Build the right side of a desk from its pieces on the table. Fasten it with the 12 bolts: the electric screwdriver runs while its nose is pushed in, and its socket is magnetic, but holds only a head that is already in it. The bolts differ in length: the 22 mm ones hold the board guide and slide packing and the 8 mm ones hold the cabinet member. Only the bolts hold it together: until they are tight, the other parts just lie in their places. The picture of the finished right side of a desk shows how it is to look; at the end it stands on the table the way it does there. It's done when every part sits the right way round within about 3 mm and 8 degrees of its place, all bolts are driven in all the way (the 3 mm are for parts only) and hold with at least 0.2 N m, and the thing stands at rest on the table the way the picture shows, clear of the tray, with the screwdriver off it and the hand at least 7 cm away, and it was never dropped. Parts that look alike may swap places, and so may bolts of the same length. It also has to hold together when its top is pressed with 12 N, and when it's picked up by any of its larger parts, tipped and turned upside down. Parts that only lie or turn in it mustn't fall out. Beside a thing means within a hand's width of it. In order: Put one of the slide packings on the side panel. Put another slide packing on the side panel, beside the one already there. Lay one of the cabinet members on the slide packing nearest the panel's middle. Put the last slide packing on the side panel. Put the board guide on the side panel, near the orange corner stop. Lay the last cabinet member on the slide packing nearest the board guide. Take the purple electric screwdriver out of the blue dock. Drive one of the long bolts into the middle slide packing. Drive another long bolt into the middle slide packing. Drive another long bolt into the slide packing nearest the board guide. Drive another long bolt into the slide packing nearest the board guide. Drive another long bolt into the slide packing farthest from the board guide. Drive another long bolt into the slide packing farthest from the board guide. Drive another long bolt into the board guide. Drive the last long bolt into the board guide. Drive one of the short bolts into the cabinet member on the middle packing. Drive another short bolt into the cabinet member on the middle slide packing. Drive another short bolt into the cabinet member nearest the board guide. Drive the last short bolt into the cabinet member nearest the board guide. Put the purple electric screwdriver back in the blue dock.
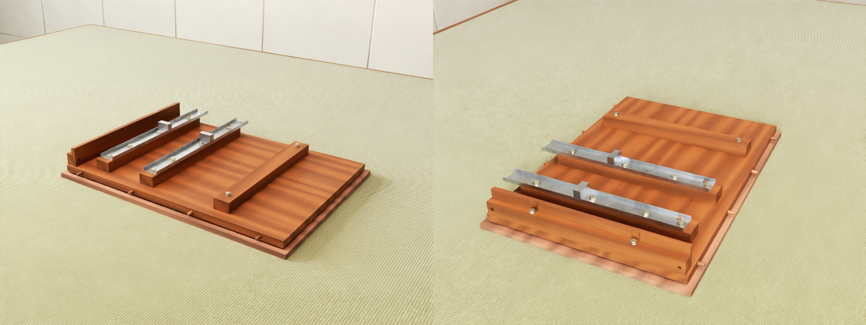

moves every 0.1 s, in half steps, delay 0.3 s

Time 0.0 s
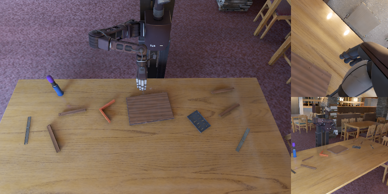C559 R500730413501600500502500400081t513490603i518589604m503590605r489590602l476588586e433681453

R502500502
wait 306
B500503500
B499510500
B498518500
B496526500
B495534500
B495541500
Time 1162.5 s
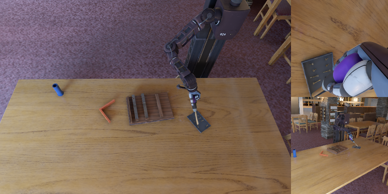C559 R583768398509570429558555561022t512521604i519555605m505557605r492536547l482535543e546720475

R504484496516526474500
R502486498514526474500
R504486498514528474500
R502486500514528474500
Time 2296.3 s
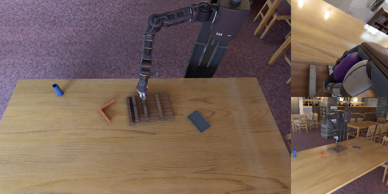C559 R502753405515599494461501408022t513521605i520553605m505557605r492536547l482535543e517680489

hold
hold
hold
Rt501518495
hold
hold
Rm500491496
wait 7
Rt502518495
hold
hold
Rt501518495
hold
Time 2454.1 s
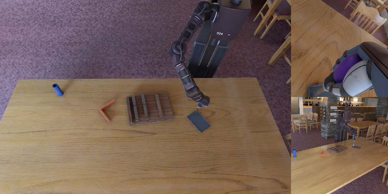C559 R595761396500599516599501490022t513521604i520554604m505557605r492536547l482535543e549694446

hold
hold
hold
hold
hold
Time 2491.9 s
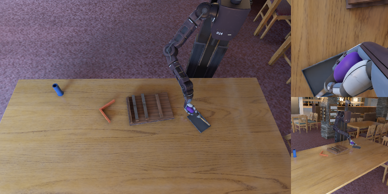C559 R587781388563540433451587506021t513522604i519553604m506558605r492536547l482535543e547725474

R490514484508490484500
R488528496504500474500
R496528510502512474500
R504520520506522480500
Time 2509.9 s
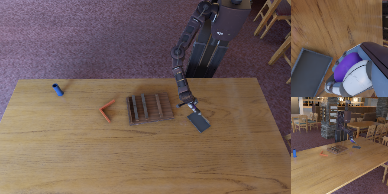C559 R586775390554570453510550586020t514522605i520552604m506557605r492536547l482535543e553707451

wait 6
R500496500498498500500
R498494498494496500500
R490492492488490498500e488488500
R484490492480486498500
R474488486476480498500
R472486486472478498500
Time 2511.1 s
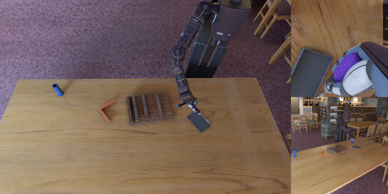C559 R586775390555569452509552585020t514522605i520552604m506557605r492536547l482535543e552706451

R468484484470476498500
R468484486468476500500
R466480485468474502500
R464480487468474504500
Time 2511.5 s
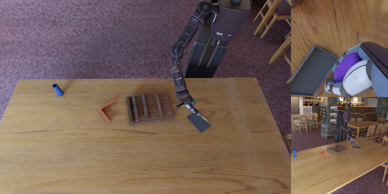C559 R580772386564558449497567574020t514522605i520552604m506557605r492536547l482535543e548705452

R460480487468474504500
R460482493468476506500
R460480493468476508500
R458478493470474510500
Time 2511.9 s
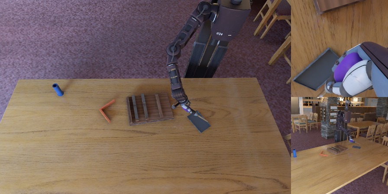C559 R573769383572549450484581556020t514522605i520551604m506557605r492536547l482535543e545704455

R456480493470474510500
R456482495472476510500t500515496
R456482501472478512500
R454480501472476514500
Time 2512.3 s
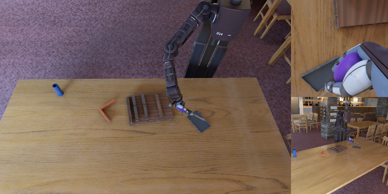C559 R565766382577544453472589537020t514522605i520551604m506557605r492536547l482535543e541702458

R452478501472474516500
R450478503474476518500
R448476505474476520500
R446478509474476520500
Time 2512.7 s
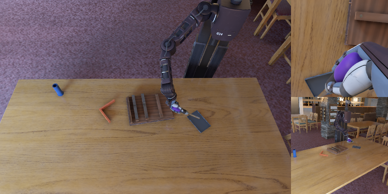C559 R556762381580542458460591514019t513522605i520551604m506557605r492536547l482535543e537701461

R446478507476474520500
R446478511476474522500
R446476511478476524500
R446476513480478524500
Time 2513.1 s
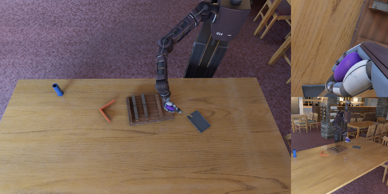C559 R545759382581546464448585491019t513522605i520551604m506557605r492536547l482535543e533699466

R446474513482478524500
R444472515482478526500e482478520
R446470517482476528500t501515496
R446468519482476530500
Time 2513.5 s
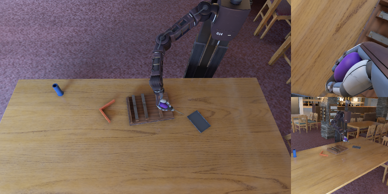C559 R534755384578554470438573470019t513522605i520551604m506557605r492536547l482535543e529697470

R444470521484478530500
R442470521486478530500
R442472521488478530500
R444474521490480528500
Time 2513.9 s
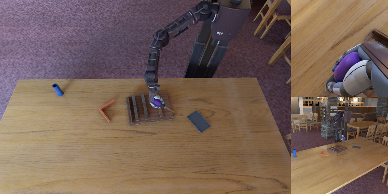C559 R521749387570567476431553450019t513522605i520551604m506557605r492536547l482535543e526693474

R448474525490480530500t502515496
R446476527492480532500
R444478531493480534500
R440478529495480534500
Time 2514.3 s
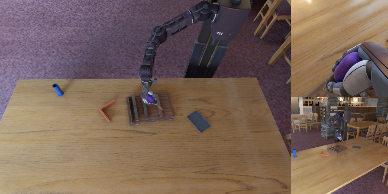C559 R511746391560577479430538439019t513522605i520551604m506557605r492536547l482535543e523690479

R438480531497480534500
R438478531497480534500
R442482533497482534500
R452490529498484532500
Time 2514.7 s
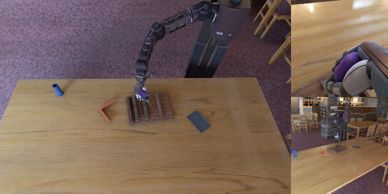C559 R499742396544588483433519428019t514522605i520551604m506557605r492536547l482535543e521688483

R462504523498488524500t500515496
R476520514500492516500
R488534508500496508500
R496540502
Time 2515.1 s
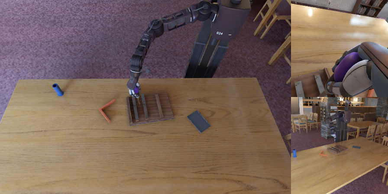C559 R487740402526596485440504420019t514522605i520551604m506557605r492536547l482535543e519687487

R502534502
R502522502
R504510502
hold
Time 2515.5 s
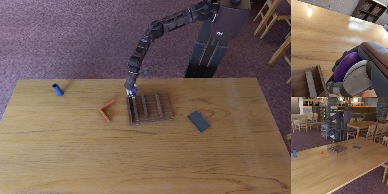C559 R484747403521597486442501418019t514522605i520551604m506557605r492536547l482535543e520691486

hold
hold
hold
hold
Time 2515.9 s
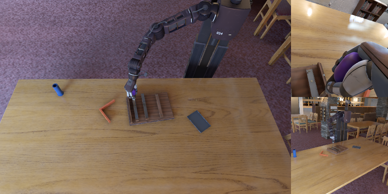C559 R484750403521597486442501419019t514522605i520551604m506557605r492536547l482535543e521691485

hold
hold
hold
hold
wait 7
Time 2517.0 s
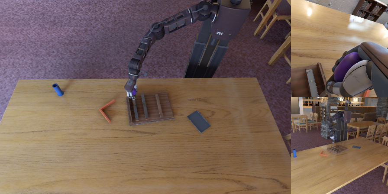C559 R484750403521597486442501419019t514522605i520551604m506557605r492536547l482535543e521691485

hold
hold
hold
hold
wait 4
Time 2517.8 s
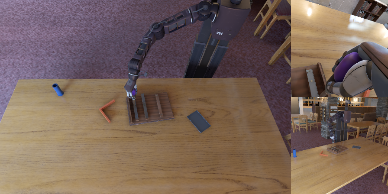C559 R484750403521597486442501419019t514522605i520551604m506557605r492536547l482535543e521691485

hold
hold
hold
hold
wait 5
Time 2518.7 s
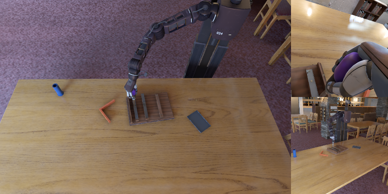C559 R484750403521597486442501419019t514522605i520551604m506557605r492536547l482535543e521691485

hold
hold
hold
hold
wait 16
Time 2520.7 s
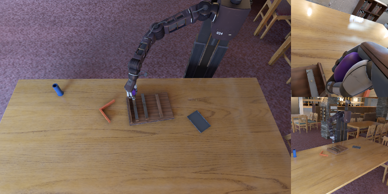C559 R484750403521597486442501419019t514522605i520551604m506557605r492536547l482535543e521691485

hold
hold
hold
hold
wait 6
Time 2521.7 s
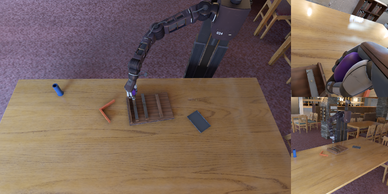C559 R484750403521597486442501419019t514522605i520551604m506557605r492536547l482535543e521691485

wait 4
Ri499496498
hold
Rt499515495
hold
hold
Rt500515496
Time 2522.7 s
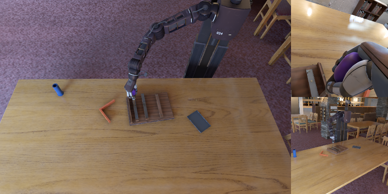C559 R484750403521597486442501419019t514522605i519551604m506557605r492536547l482535543e521691485

hold
hold
hold
hold
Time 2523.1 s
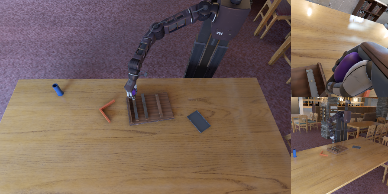C559 R484750403521597486442501419019t513522604i519551604m506557605r492536547l482535543e521691485

hold
R504498502e498494500
R506500502
R508502500
R510502498
R508502500
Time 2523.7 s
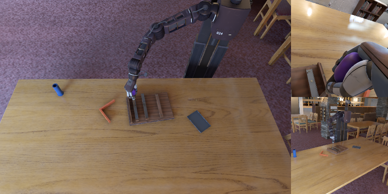C559 R484750403521597486442501419019t513522604i519551604m506557605r492536547l482535543e520691485

R506502500t501516496
hold
R502500502
R500500502
